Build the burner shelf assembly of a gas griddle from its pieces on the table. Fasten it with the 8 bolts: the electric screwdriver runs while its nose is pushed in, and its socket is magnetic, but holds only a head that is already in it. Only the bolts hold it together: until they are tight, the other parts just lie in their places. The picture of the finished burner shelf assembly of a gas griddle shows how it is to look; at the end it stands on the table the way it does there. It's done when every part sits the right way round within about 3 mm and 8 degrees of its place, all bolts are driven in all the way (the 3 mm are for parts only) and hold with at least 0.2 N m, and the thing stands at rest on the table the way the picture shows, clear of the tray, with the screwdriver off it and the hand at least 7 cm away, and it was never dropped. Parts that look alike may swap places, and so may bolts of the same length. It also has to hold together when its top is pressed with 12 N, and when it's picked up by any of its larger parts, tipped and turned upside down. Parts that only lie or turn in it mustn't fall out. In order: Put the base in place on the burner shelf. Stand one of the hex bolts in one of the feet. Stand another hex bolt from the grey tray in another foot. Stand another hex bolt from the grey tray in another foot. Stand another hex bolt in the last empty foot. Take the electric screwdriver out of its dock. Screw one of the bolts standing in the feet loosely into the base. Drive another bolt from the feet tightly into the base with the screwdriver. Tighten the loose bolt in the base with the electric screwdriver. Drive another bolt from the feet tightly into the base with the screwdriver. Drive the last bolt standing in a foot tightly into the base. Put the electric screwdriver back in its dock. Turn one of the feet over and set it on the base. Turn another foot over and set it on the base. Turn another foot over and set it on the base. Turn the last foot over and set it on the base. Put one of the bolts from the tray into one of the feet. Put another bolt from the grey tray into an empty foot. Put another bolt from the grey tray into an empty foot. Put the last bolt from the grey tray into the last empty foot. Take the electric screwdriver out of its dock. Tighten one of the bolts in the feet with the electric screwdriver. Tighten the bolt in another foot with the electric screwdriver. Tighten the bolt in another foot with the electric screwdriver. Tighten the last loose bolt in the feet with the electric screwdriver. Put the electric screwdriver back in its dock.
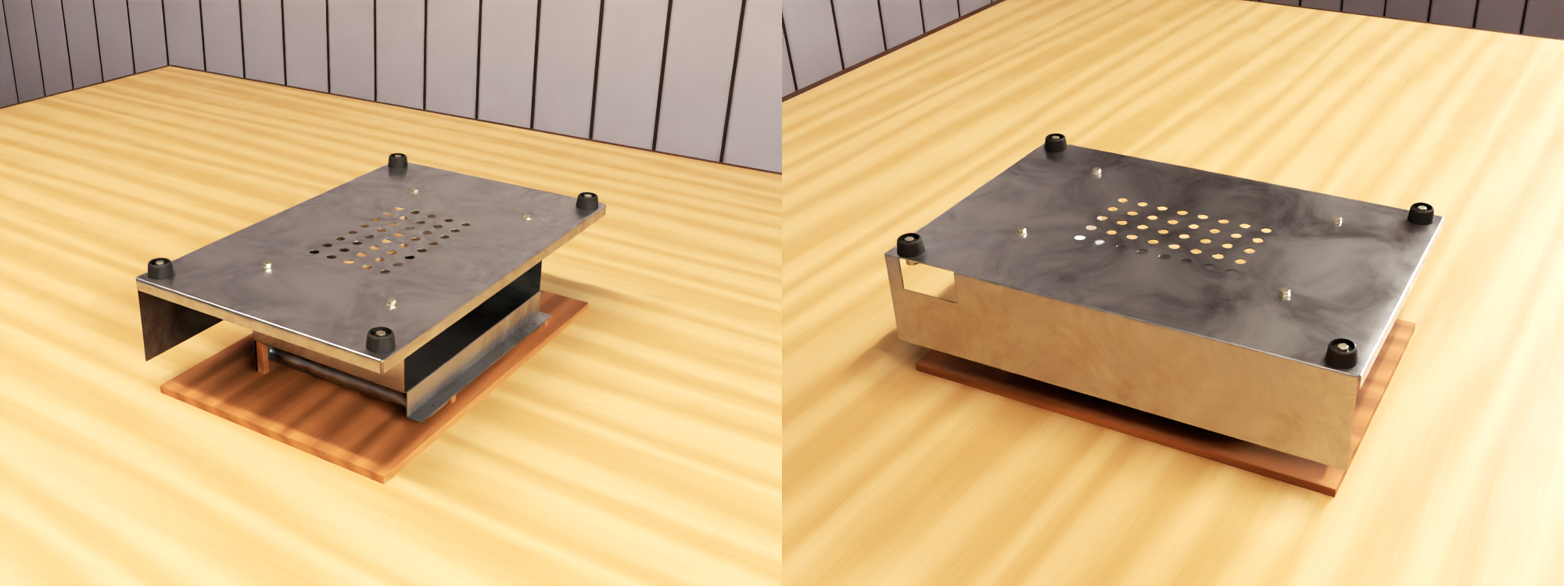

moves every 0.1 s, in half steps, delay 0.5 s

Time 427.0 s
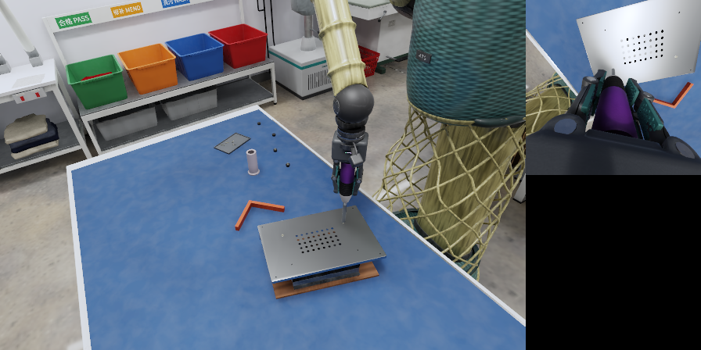C538 R542646425500600500404500529034e532502508

hold
R500506500
hold
R500506500
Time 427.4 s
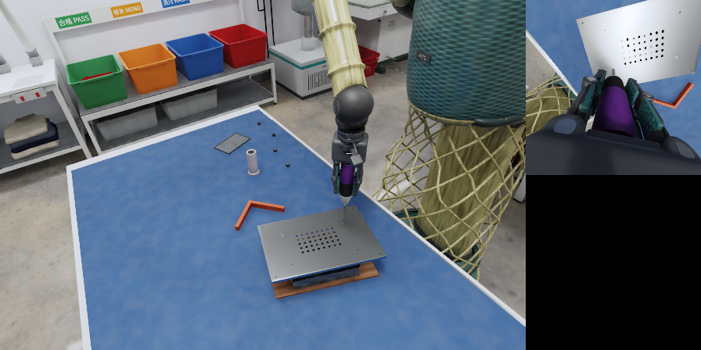C538 R542646425500600500404500529034e532502508

R500506500
hold
R500506500
hold
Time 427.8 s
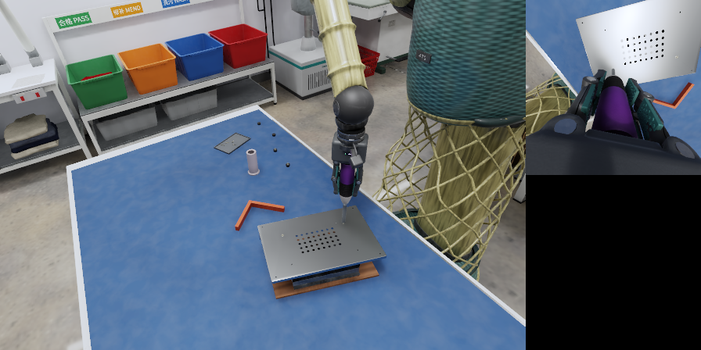C538 R542647425500600500404500529034e532503508

R500508500
hold
hold
hold
